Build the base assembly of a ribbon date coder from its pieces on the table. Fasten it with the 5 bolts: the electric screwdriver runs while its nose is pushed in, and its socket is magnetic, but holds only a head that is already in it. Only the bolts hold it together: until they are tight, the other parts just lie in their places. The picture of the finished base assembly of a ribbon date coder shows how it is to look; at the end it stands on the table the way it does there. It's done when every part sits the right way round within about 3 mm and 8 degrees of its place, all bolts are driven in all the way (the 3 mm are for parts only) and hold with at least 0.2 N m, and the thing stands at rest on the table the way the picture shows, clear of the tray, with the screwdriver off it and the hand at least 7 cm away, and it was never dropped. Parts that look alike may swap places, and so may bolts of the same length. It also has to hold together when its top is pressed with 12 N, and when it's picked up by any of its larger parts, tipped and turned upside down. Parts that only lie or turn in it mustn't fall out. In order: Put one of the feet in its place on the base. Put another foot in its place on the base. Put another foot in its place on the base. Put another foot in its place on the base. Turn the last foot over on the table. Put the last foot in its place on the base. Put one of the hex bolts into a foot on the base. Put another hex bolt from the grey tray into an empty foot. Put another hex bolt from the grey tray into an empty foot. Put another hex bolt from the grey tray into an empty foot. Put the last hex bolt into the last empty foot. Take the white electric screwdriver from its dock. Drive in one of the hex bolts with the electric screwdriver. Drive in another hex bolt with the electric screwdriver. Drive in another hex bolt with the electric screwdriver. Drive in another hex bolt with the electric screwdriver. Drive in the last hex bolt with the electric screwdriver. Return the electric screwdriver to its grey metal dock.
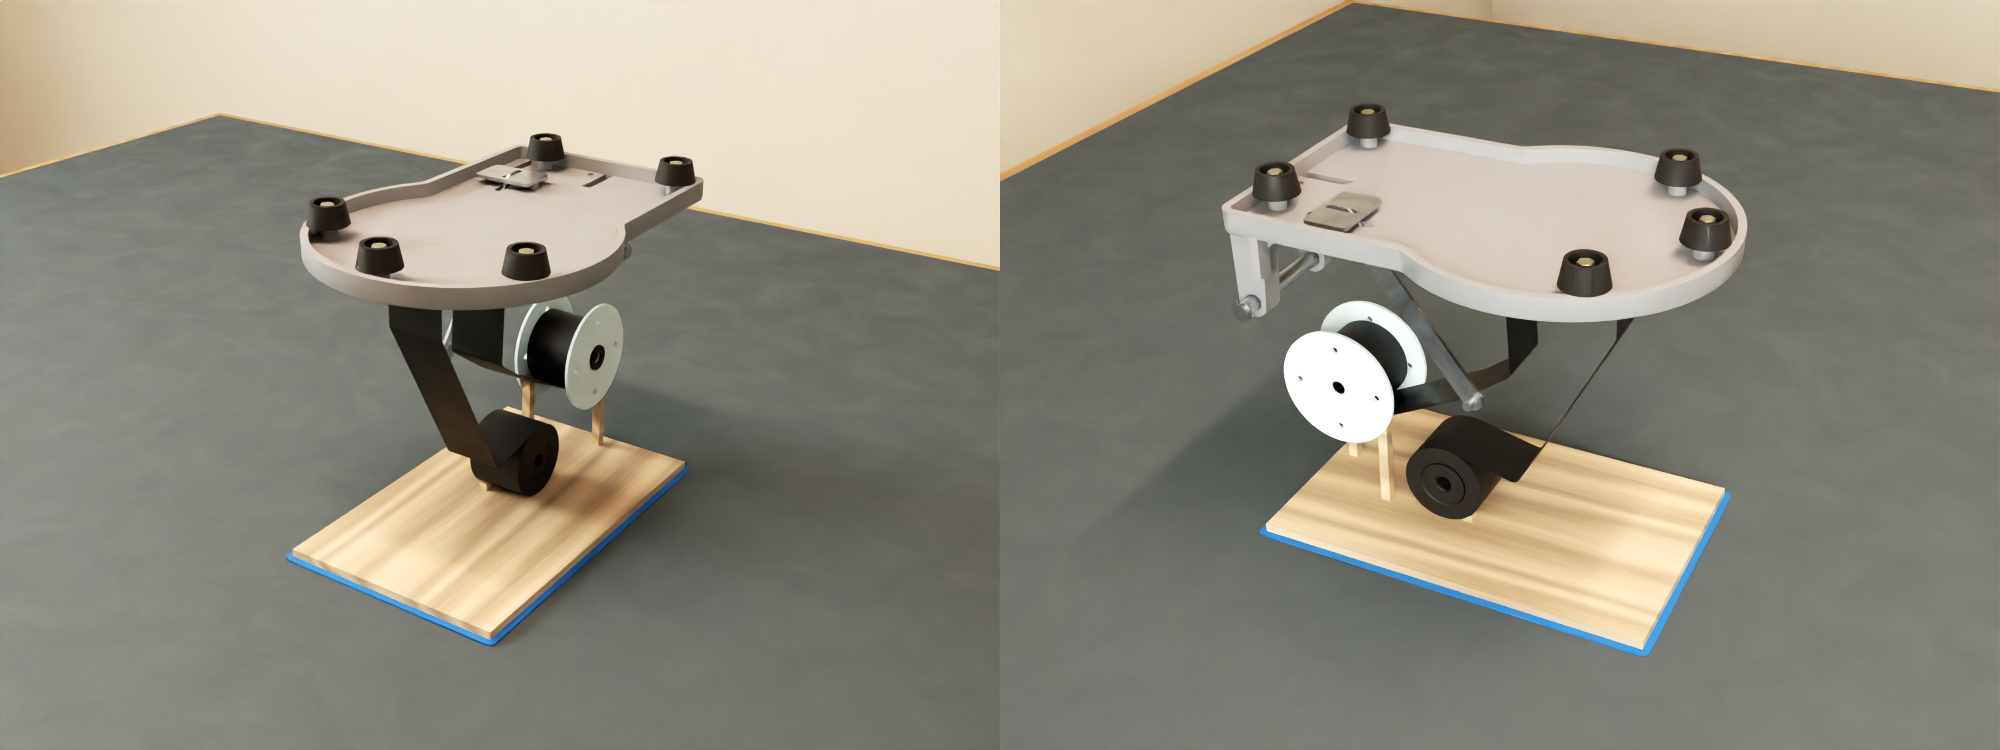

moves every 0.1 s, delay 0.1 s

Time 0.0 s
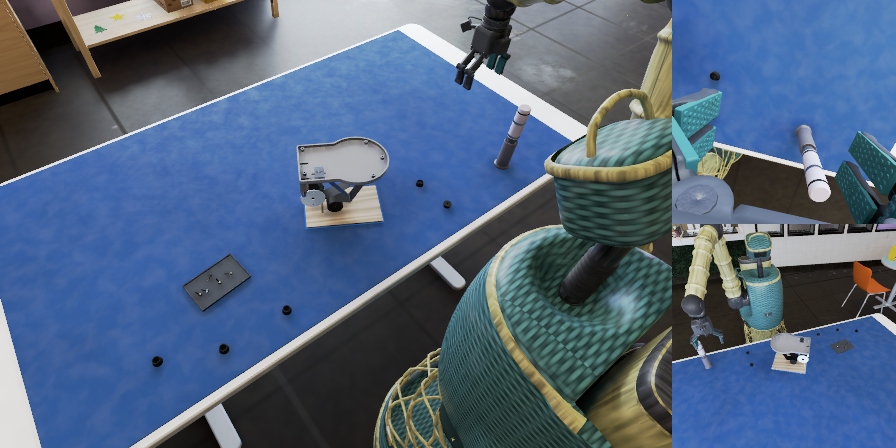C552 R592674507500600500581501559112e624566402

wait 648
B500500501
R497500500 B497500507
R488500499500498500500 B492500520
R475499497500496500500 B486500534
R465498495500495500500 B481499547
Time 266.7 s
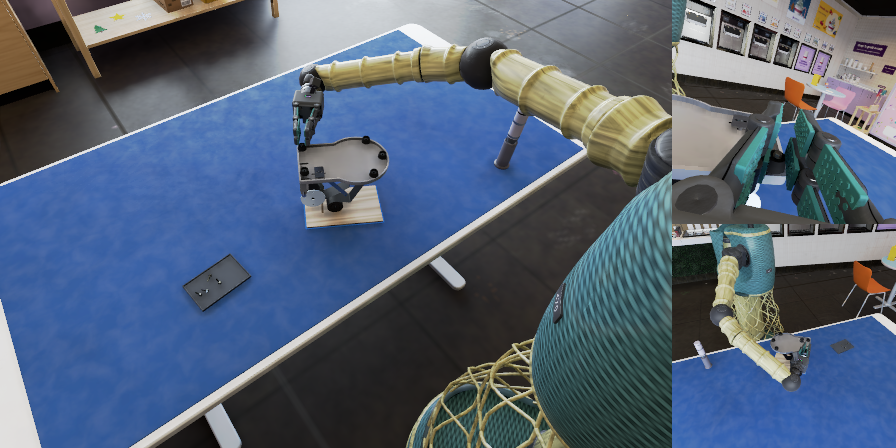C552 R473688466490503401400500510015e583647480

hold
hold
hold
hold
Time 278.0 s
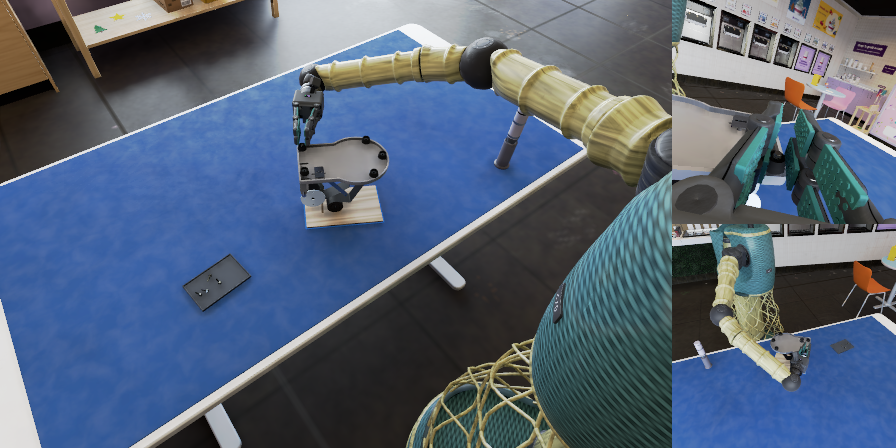C552 R473688466490503401400500510015e584646480

R486481479
R479485466503498500500
R474492459506497500507
R473498456510494499500e475492490
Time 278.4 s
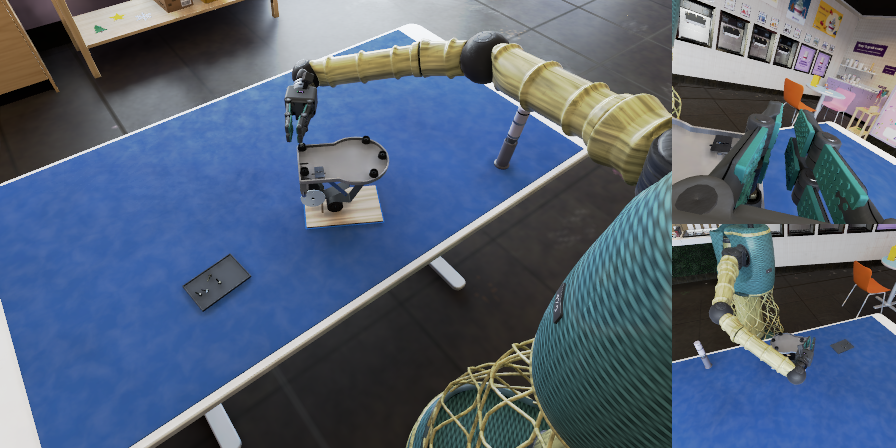C552 R469681460491503401400500509015e582642480

R474501457515492499500
R474503458519490500500
R474505458521488501500
R475509459522487502500
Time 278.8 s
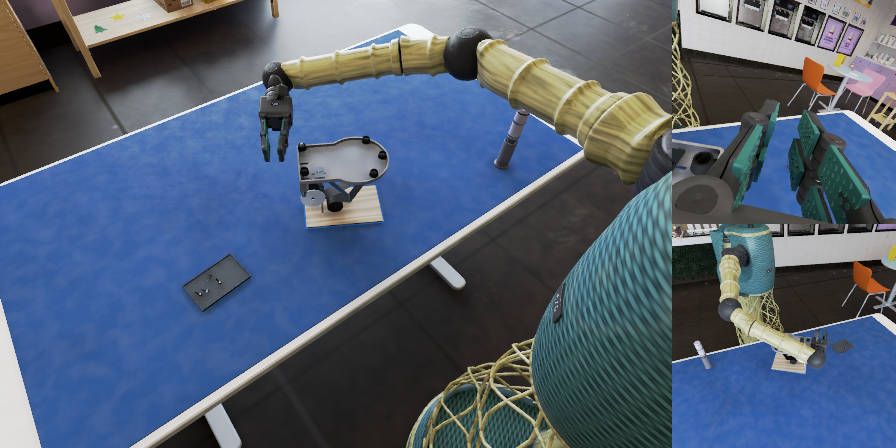C552 R456681439503525403400500497022e569637475

R476511460523487503500
R477514460524487505500e464479476
R478516459523487506500
R479518460523487507500
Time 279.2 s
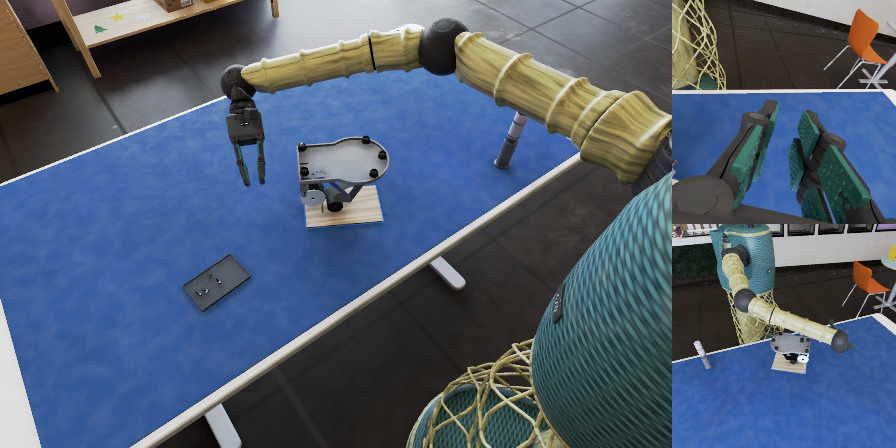C552 R446686422519555419403500477022e552627465

R479520461523487508500
R480523463522486510500e471483472
R482525465522486511500
R484529467521487512500
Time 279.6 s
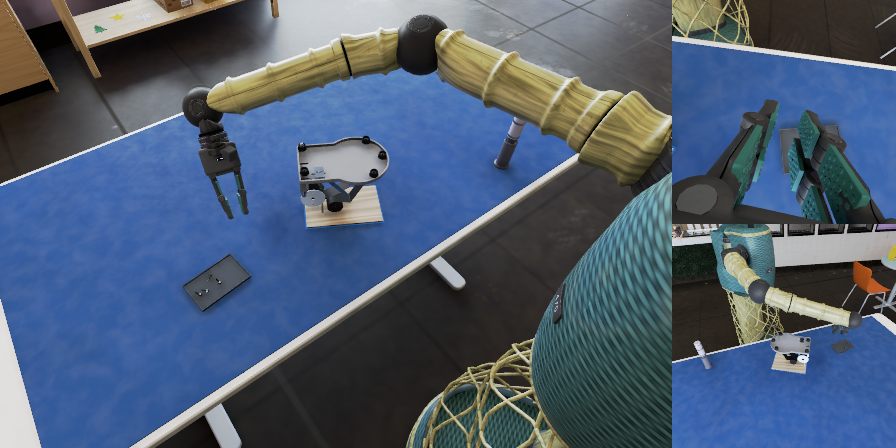C552 R436695405525580446409500458022e537619452

R484531468520487513500e479489475
R486537470518488512500
R486541473515490511500e481503476
R488544478511492509500
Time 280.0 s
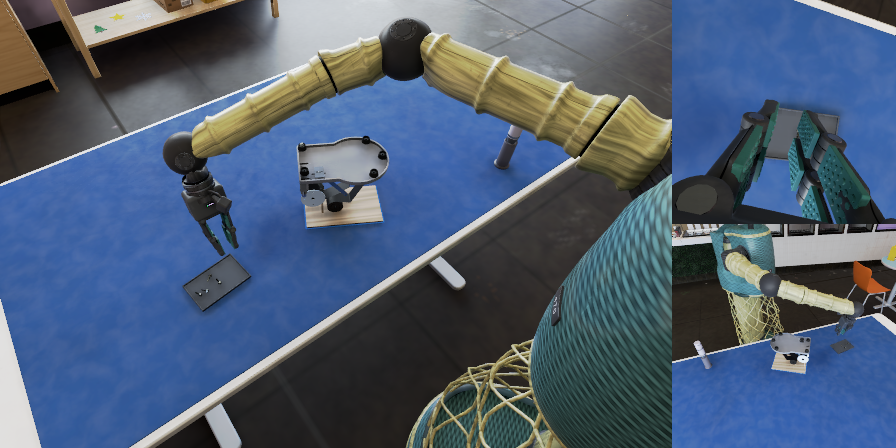C552 R430709391517596476420500440022e527615440

R491547483507495506500
R494544489504498504500e491524485
R496537494
R498527498
